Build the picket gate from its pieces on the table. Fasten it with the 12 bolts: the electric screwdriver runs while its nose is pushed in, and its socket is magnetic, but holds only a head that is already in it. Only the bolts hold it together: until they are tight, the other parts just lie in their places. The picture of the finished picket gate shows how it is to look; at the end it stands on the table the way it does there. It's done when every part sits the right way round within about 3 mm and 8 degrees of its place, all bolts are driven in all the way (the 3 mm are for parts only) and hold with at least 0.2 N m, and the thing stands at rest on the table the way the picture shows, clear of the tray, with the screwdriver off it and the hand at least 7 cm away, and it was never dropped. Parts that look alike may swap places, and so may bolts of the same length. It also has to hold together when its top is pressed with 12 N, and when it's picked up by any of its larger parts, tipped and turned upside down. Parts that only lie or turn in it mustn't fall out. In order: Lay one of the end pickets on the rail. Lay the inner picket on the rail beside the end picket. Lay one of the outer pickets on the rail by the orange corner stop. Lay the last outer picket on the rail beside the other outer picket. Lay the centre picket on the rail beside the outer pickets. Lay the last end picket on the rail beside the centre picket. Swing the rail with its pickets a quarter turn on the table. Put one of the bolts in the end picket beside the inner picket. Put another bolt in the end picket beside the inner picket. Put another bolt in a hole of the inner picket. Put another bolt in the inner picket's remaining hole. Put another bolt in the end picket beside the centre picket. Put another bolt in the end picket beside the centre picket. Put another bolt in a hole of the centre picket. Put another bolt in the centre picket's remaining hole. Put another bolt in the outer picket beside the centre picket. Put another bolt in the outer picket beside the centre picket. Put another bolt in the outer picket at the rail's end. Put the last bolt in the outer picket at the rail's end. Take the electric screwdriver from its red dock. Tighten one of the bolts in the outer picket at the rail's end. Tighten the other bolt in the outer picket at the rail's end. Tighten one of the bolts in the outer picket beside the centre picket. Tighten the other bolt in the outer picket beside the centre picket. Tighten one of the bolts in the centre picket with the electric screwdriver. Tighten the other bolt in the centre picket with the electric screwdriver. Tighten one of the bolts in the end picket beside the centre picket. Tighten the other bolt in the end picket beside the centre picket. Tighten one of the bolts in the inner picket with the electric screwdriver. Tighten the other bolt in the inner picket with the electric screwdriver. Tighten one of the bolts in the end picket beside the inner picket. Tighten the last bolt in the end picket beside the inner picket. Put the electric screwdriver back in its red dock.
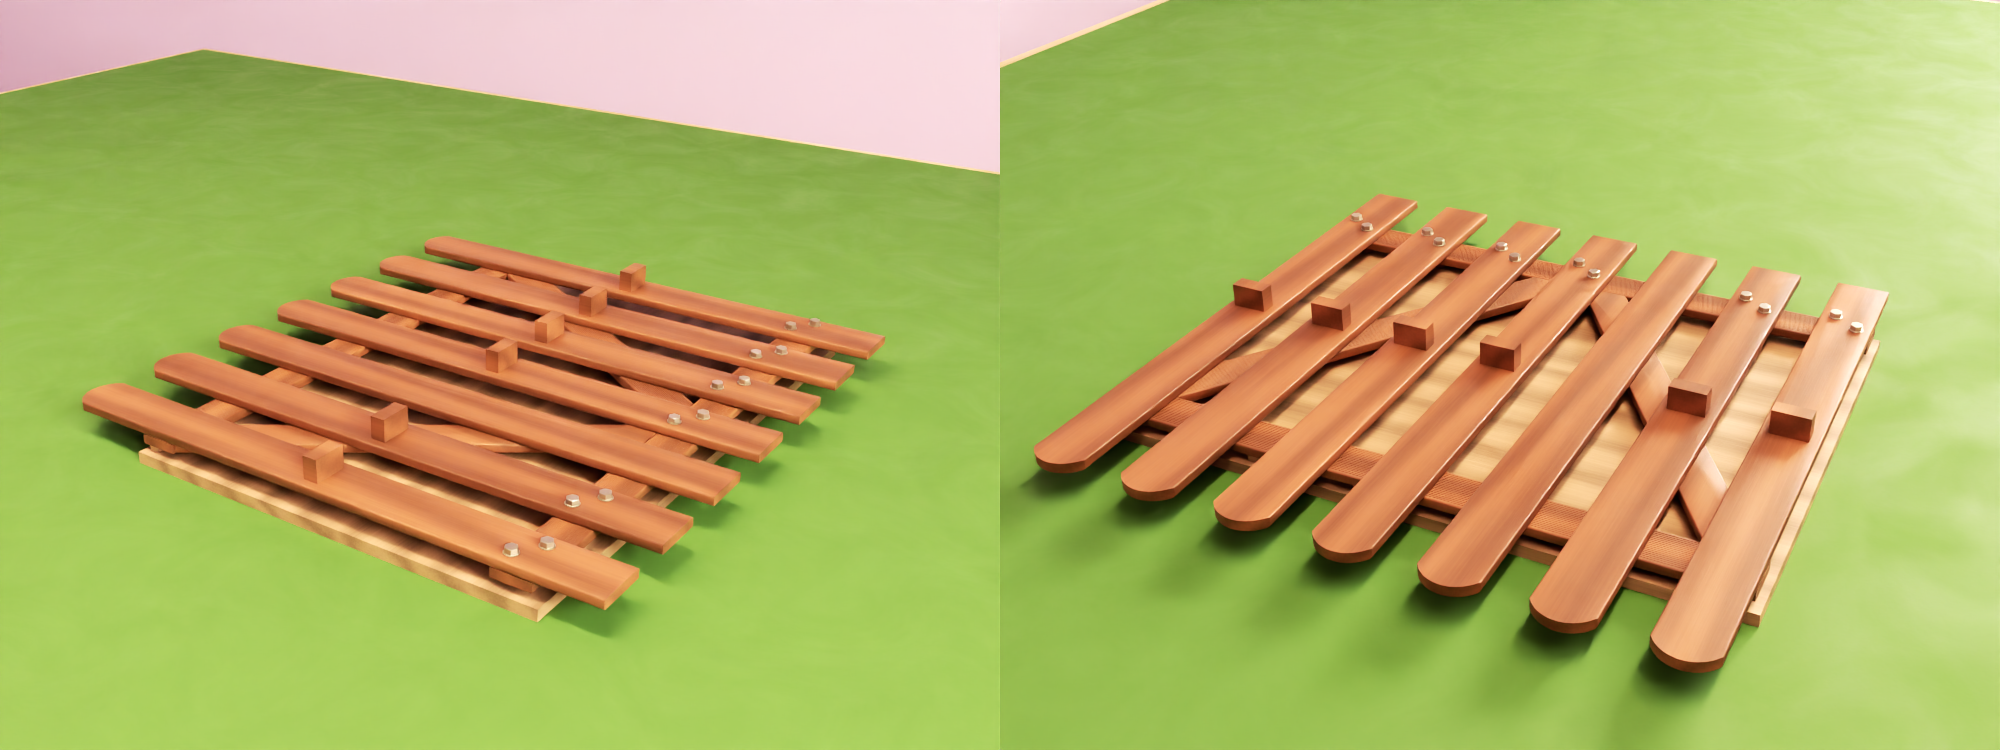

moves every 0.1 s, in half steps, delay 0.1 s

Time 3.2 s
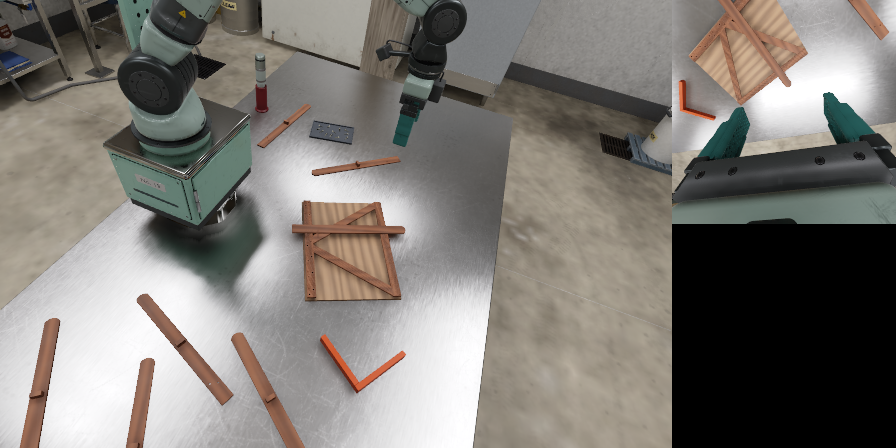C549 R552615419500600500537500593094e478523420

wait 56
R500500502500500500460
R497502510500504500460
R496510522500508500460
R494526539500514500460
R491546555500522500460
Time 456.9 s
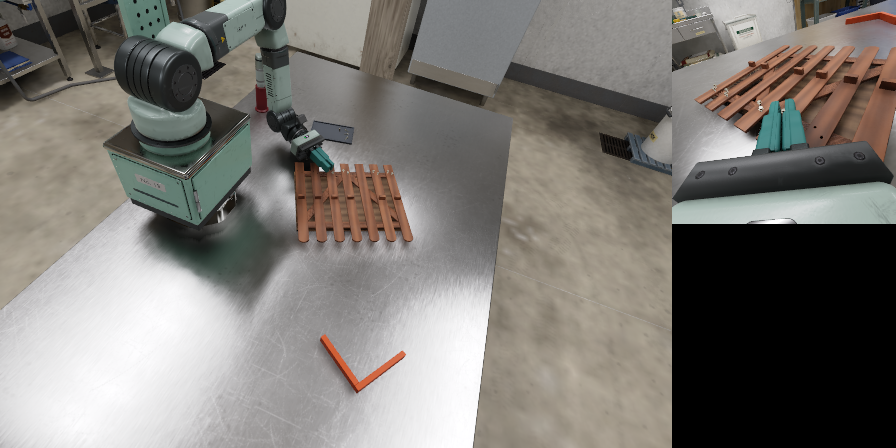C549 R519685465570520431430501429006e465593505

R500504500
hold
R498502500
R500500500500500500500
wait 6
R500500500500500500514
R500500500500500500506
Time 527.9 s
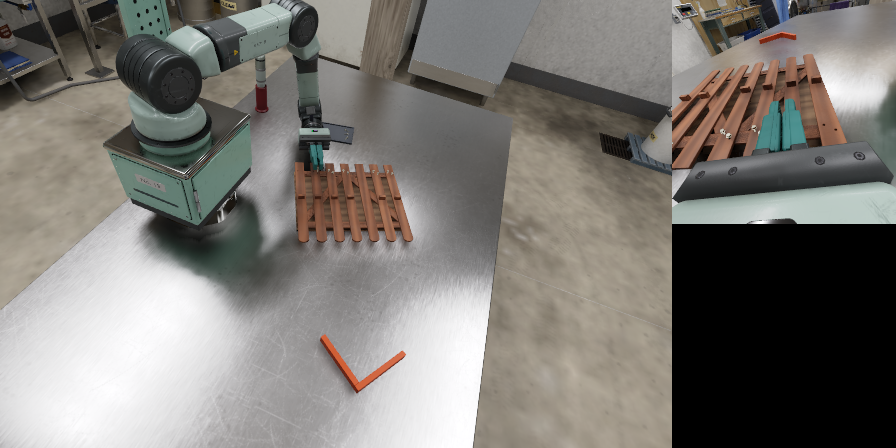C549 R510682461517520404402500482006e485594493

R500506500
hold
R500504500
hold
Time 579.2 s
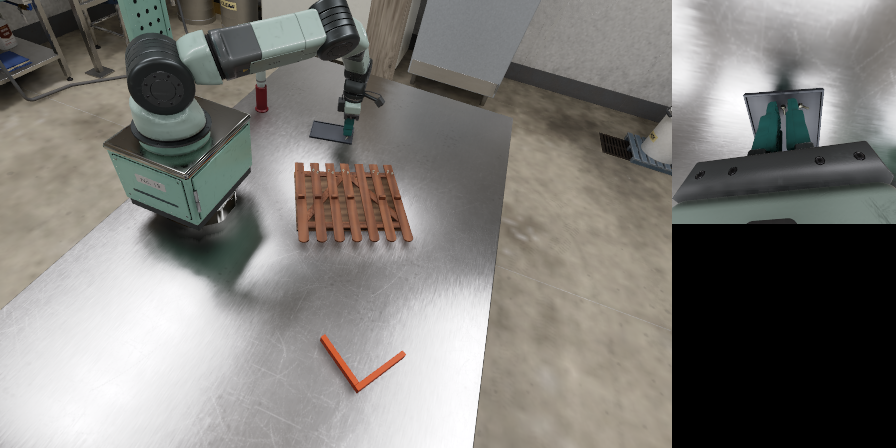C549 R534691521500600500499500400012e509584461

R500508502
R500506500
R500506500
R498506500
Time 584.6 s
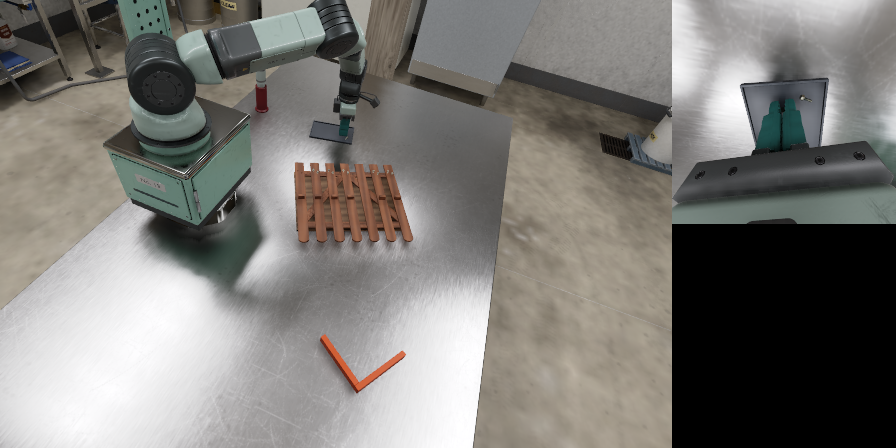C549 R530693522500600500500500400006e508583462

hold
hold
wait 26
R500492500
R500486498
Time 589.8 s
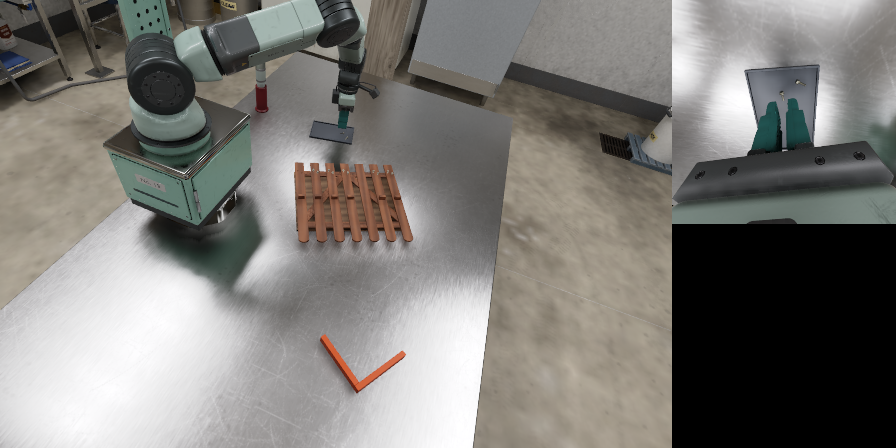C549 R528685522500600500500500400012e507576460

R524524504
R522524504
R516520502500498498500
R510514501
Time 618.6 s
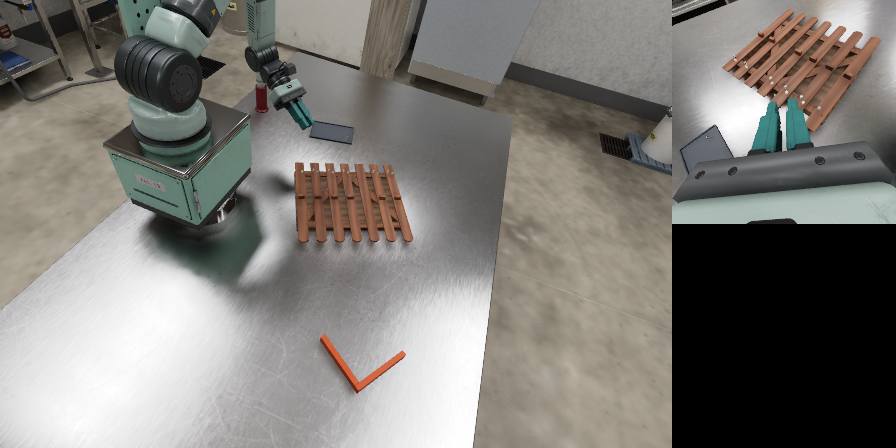C549 R500661482564558450440497420012e461548490

R511496529508466517500
R511498527506468518500
R513496527504466520500
R514496525504466520500
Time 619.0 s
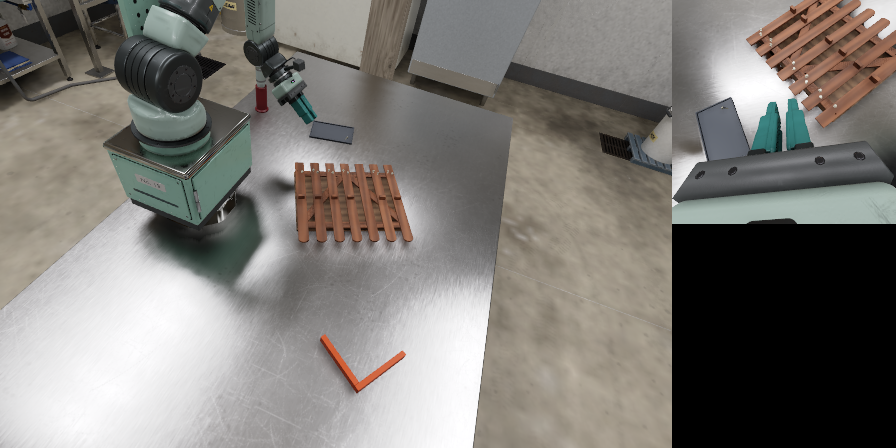C549 R502660488566569469462495408012e462541484

R516496524502466520500
R516498524502466520500
R516502524500466518500
R516504524500466518500
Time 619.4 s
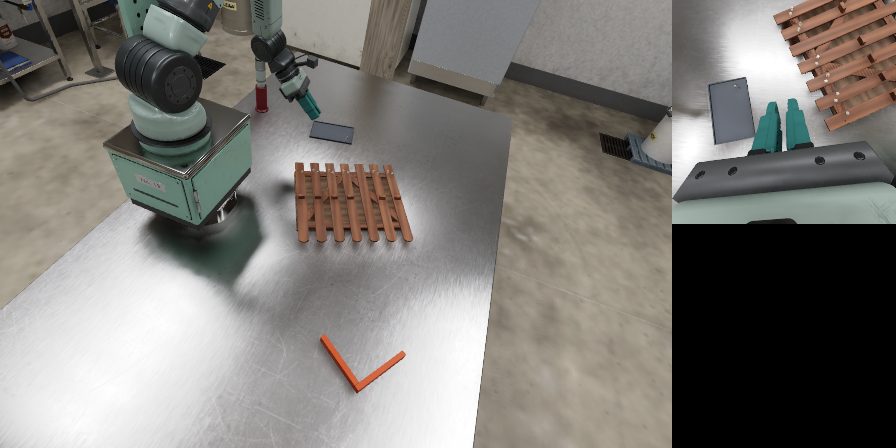C549 R506659493560578486487493401012e464536477

R518504524498468518500
R520504524496466519500
R522506522494466519500
R522508522494466519500
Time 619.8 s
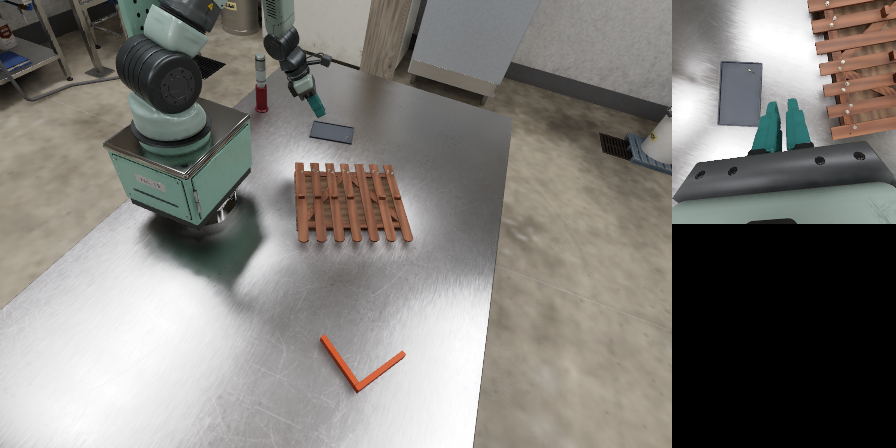C549 R509660498551586498512491401012e468534472

R522510522494466517500
R522510522492466517500
R524510522492466517500
R524512522489464515500
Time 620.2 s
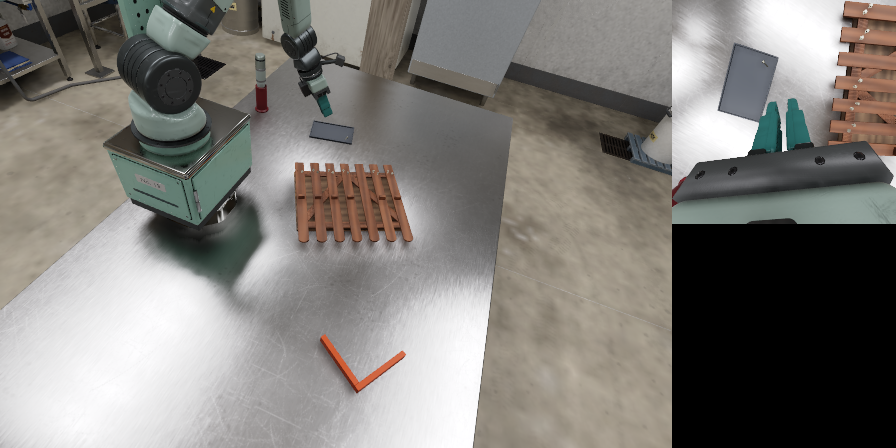C549 R514662503540592504537489408012e474535468

R524514520489464513500
R526514518487466513500
R530516517485466514500
R528522517485466514500
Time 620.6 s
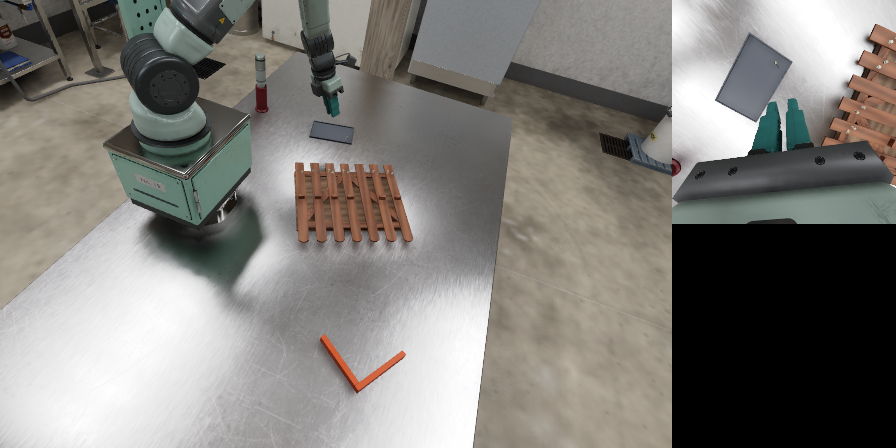C549 R519665507529596505560487421012e486541462

R530528517485464512500
R530530517485464510500
R530534517485466508500
R530540515485468508500
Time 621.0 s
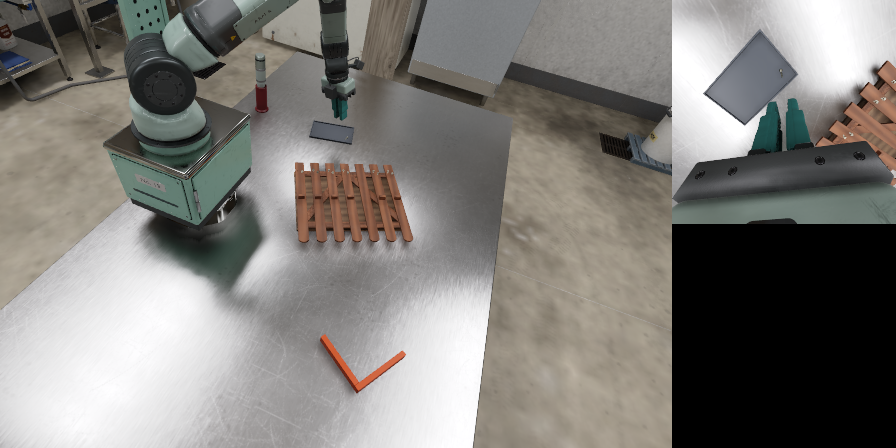C549 R526670511519598500579485440012e497552458

R527548509486472505500
R519552506490480503500
R510548503494488501500
R504534502498494500500
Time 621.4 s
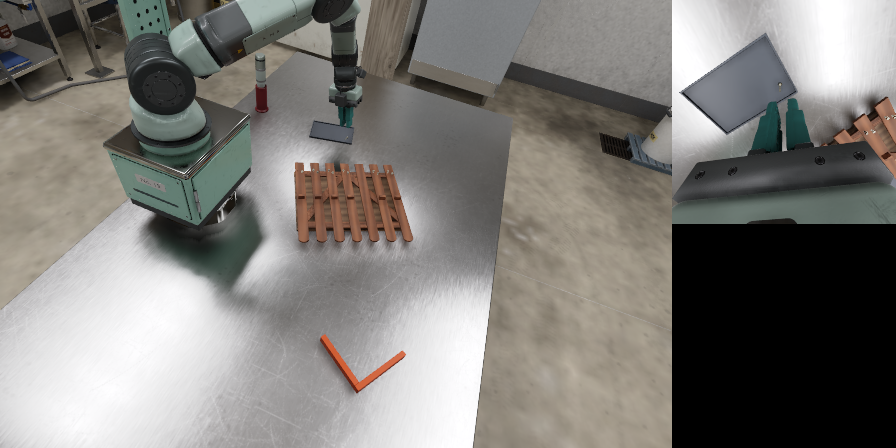C549 R531680513516599494589483458012e503565461

R500518500
hold
hold
hold
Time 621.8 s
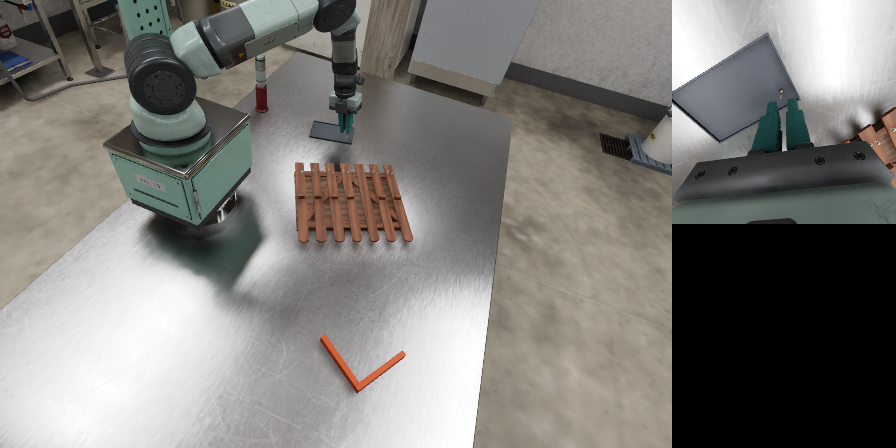C549 R531685513516599493590483461012e504569462

hold
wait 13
R500502502500502500500
R500506502500504500500
R502510502500508500500
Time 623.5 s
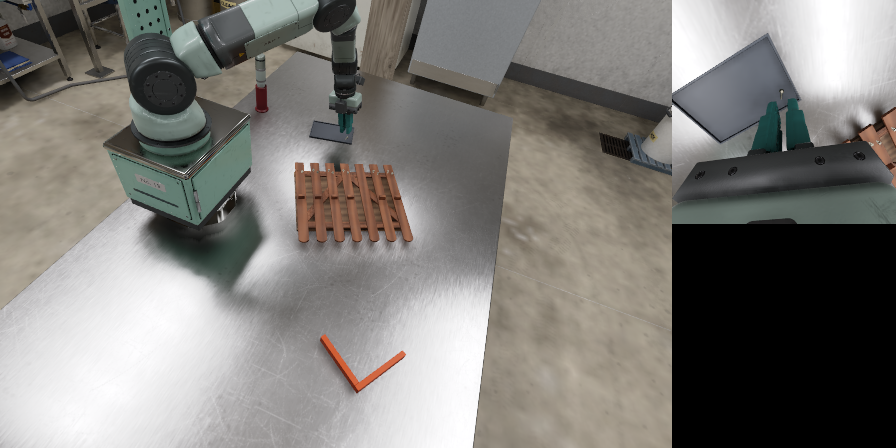C549 R531685514516599493590483460012e504569463

R504512502500514502500
R504512504502520502500
R504514504502524502500
R504516504500524500500
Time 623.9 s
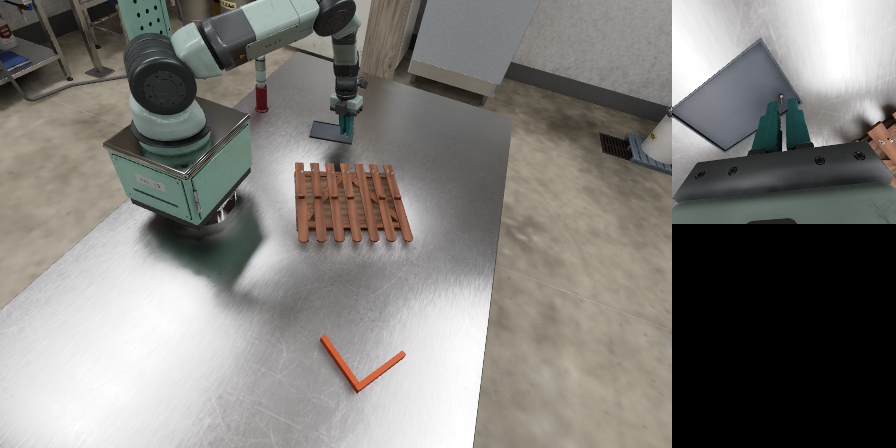C549 R532687514514599493585484450012e504572464

R504514504500520500500
R502514502500512500500
R502512500500506500500
R502508500
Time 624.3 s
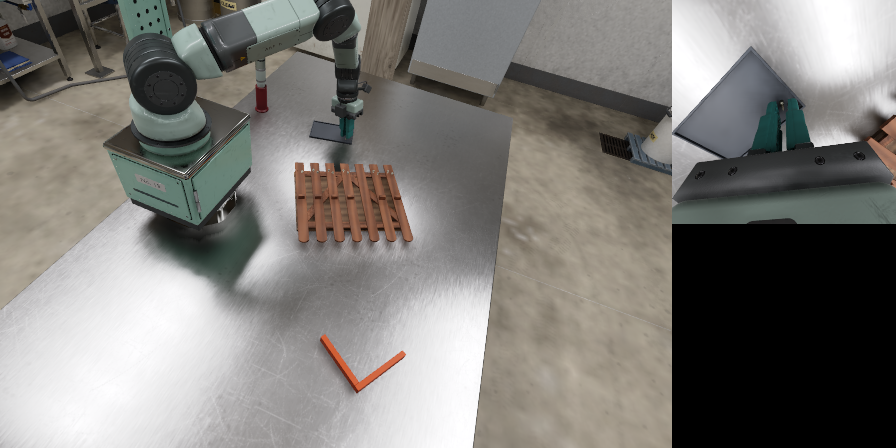C549 R533690515513599491578484440012e504575465

hold
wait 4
R498502500
R498506500
R500508500
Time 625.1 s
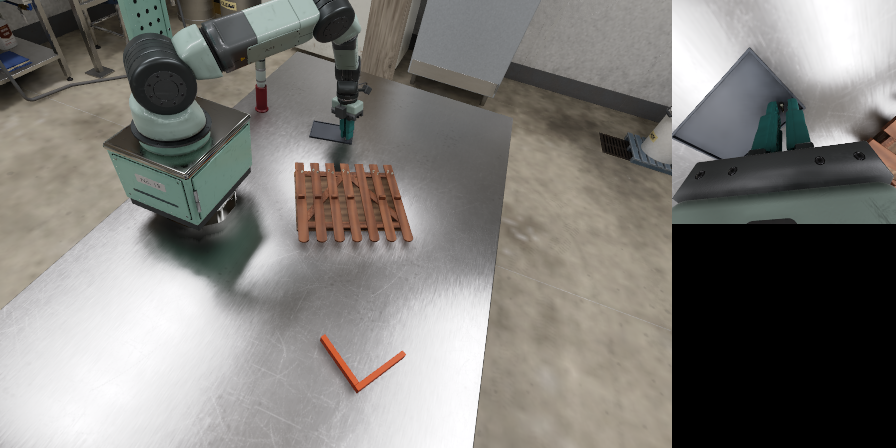C549 R533691515513599491578484440012e504576466

R502506500
R500506500
R500504500
R500504500
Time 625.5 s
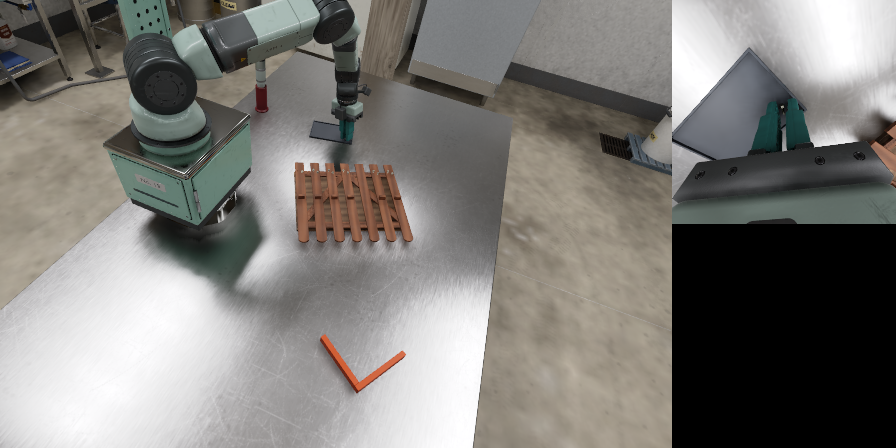C549 R533692515513599491578484440012e504577466

hold
R500500500
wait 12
R500500500500500500497
hold
hold
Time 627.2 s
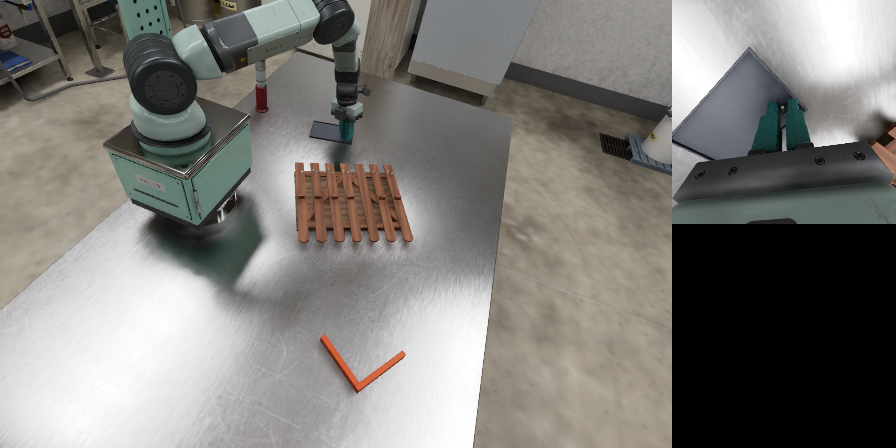C549 R533693515513599491578484440012e504577466

R500500500500500500497
hold
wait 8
R502496500
R500492500
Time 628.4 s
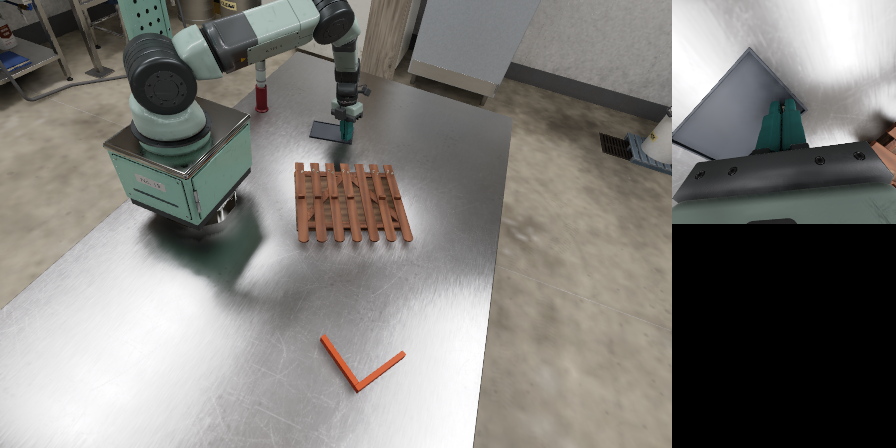C549 R533693515513599491578485440006e504577466

R496488500
R492488503
R485490508
R479496510
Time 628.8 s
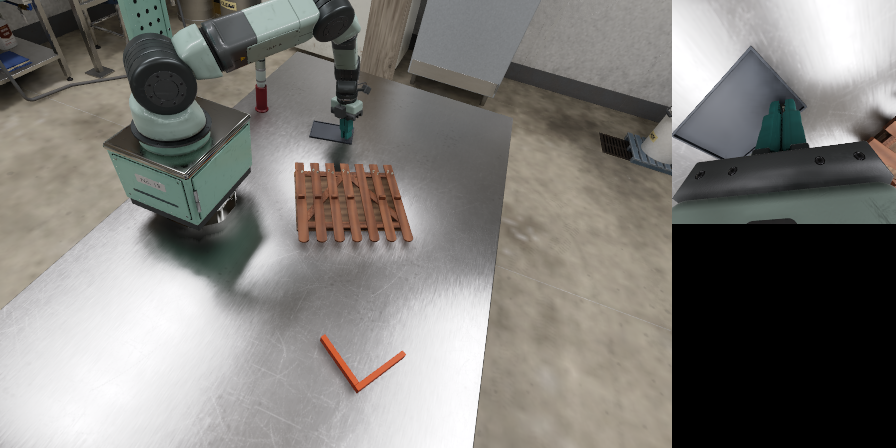C549 R532691515513599491578485440006e504575466

R483506508
R492512503
R496512500
R500508500
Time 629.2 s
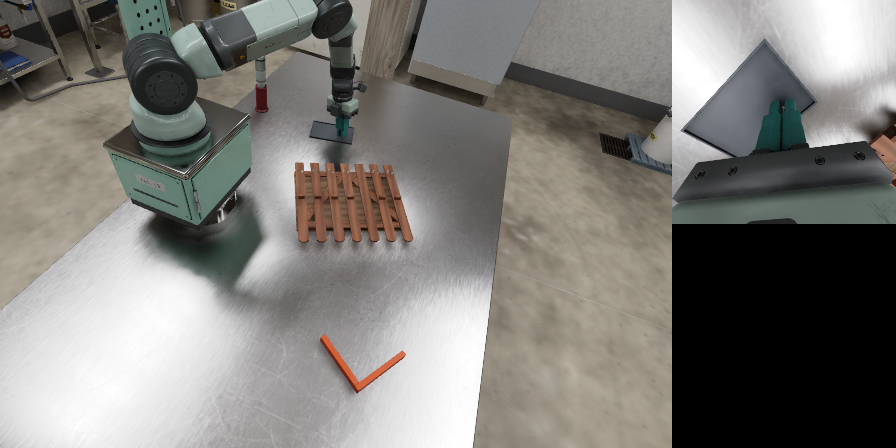C549 R529691516513599491578484440006e503575468

R500506500
R500502500500500500506
hold
hold
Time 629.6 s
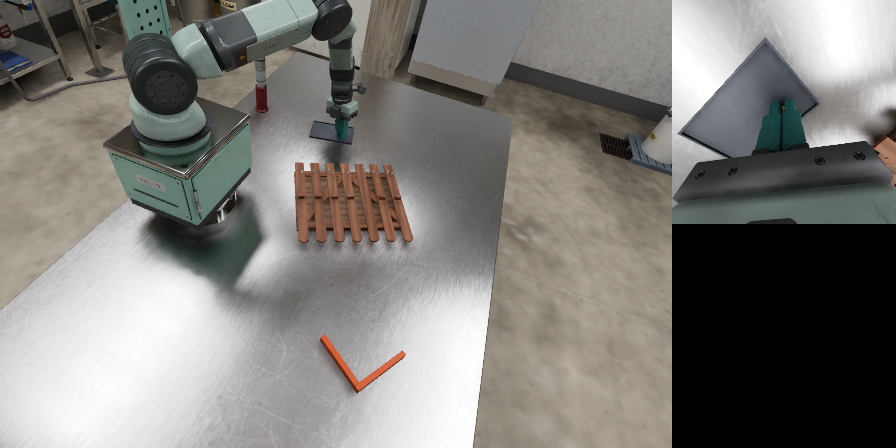C549 R529693516512599491578484440006e503576468

hold
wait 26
R500494500
R500486500
R500478500502500504500
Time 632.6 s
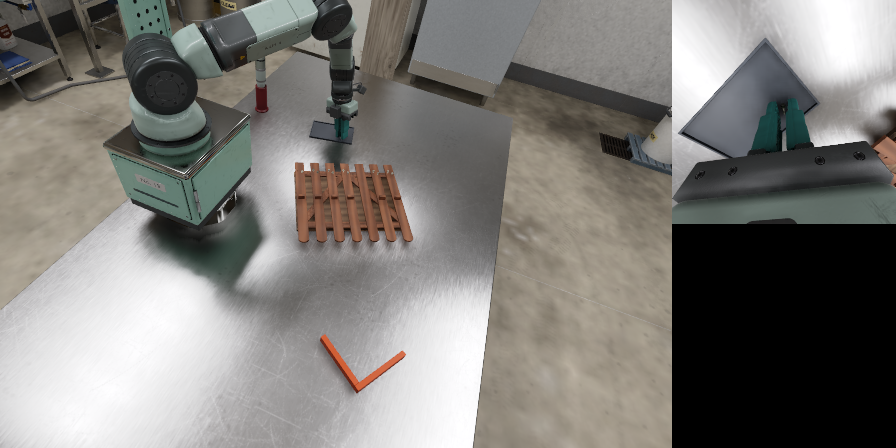C549 R529692516512599491578484440012e503576468

R498474496507500507500
R497474494509500511500
R497474494512500515500
R499480494509500513500
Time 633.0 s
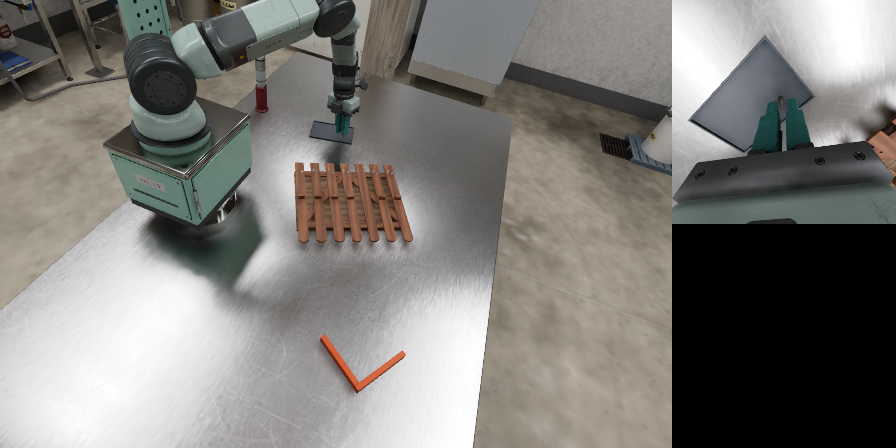C549 R529687516508600495579490439012e504572463

R497490494507500509500
R498496498505500506500
hold
R500500500
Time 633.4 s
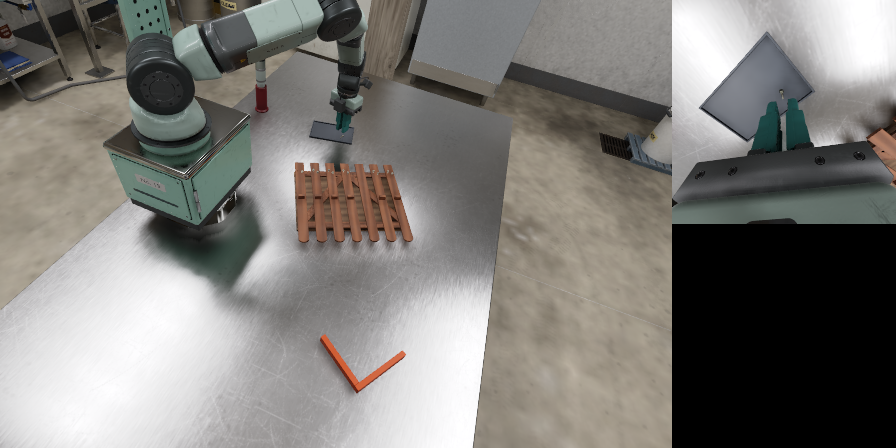C549 R528684515501600500579499439012e507572457

hold
hold
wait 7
R500504500
R502508502
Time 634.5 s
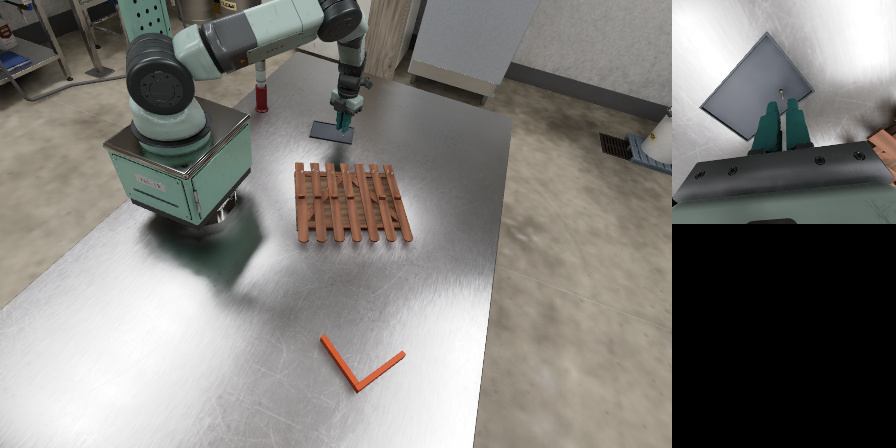C549 R528684515501600500579500439012e507572457

R507514507
R512520517
R514524521
R512524519
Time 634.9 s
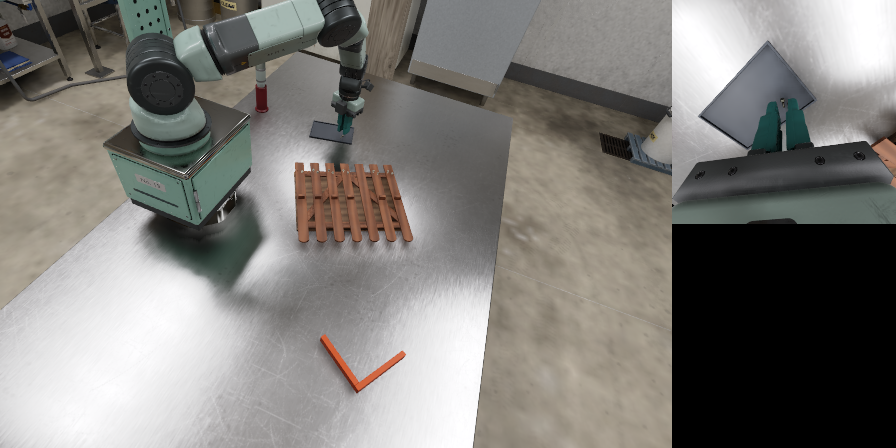C549 R530688517500600500579500439012e508575458

R507520513500500500500
R503514508
R502510502
R502508500
